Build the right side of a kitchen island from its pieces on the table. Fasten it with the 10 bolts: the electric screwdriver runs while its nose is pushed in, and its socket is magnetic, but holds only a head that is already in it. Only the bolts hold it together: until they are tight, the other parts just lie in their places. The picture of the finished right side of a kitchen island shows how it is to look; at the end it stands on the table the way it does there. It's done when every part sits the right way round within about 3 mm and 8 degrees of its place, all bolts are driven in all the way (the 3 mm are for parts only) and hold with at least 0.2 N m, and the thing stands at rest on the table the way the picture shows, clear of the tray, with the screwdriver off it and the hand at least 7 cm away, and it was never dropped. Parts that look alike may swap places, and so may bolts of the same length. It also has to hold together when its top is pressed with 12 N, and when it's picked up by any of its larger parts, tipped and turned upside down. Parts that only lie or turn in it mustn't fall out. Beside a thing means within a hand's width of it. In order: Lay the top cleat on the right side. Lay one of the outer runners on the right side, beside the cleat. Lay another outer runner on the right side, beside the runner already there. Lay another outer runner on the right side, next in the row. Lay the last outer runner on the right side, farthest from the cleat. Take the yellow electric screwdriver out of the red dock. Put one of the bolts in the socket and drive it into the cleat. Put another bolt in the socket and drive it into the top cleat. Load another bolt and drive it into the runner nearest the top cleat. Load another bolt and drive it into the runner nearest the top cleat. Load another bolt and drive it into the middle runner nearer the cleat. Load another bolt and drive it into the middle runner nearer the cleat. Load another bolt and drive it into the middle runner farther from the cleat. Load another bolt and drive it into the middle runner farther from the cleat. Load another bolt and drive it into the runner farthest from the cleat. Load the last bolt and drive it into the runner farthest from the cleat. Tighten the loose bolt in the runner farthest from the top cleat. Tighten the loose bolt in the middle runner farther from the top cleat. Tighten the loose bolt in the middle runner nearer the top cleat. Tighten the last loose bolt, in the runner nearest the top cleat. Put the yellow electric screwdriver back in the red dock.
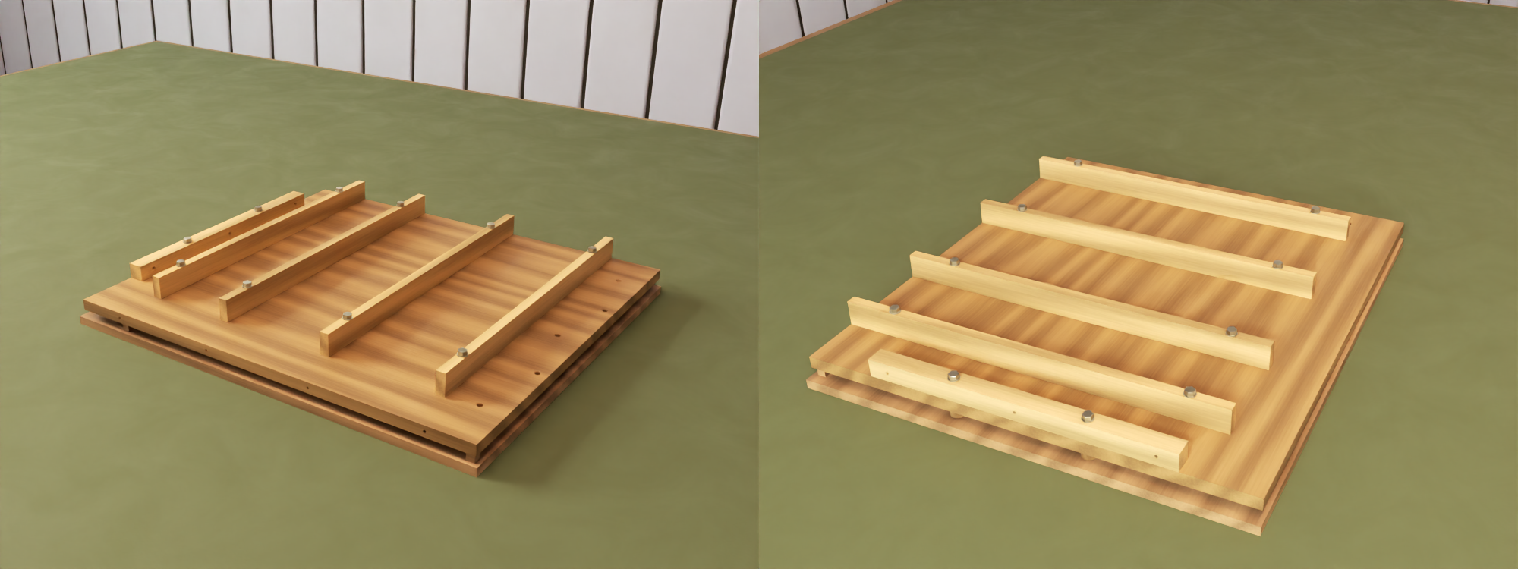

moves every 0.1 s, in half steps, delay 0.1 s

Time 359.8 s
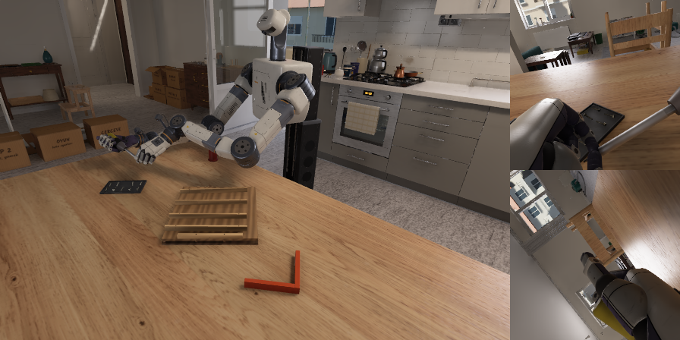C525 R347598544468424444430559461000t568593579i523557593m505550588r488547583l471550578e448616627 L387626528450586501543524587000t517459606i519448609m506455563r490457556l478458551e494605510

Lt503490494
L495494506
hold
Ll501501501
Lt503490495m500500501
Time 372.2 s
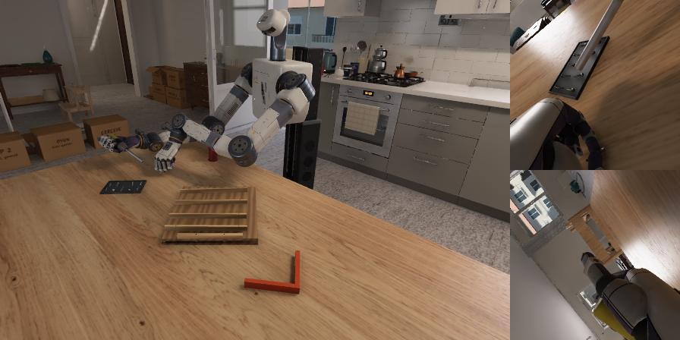C525 R348599544466424444430560461000t568594579i522556592m505549588r489545583l471549578e449617626 L408641537500600500557500582000t518460606i520448608m507456568r490459561l478460555e492605513

Lt501492495
L500502500t501493496i501506497
hold
Lt500495497i500504498m500500501
Lt500496498i499503499r500500501l501500501
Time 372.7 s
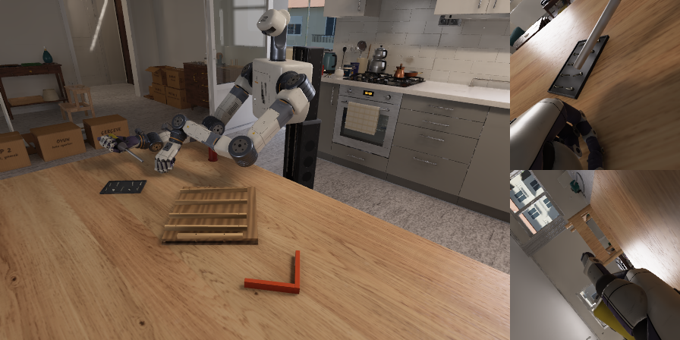C525 R348599544466424444430560461000t568594579i522556592m505549588r489545583l471549578e449617626 L408641537500600500557500582000t518460606i521448608m507456566r490458559l478460554e492605513

Lt500498499i500501499l500500501
Lt501500500i501500500m500500499r500500499l499500500
Lt501503500i501498500m500500499r500500499l500500499
Lt500504500i500496500
hold
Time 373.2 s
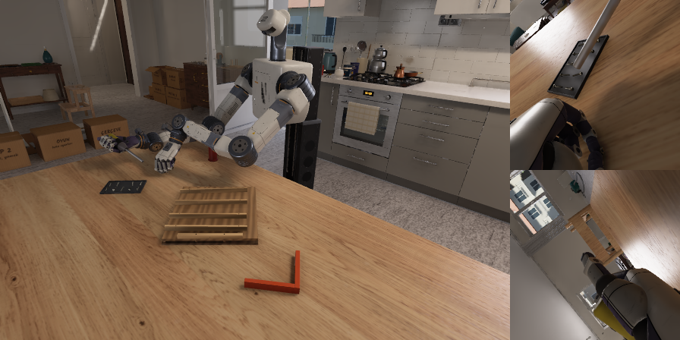C525 R348599544466424444430560461000t568594579i522556592m505549588r489545583l471549578e449617626 L408642537500600500557500582000t518462606i520447608m507456566r490458559l478460554e492606513

Lt500501500
hold
Lt500501500i501497501
Lt500502500i500494501m500500504r500500502l500500502
Li498493500m500500506r500500503l500500503
Li498494500m500500506r500500504l500500503
